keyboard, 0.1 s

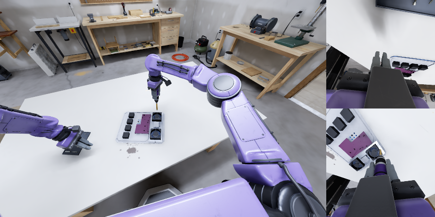R -43 465 513, 0 100 -1, 44 0 90, 32. L -402 575 230, 43 90 -5, 10 1 99, 9. Base. Camera 655, 0 76 66, 100 0 0

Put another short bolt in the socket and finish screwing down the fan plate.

R> f1 x32 L> a16 f1 w2 j4
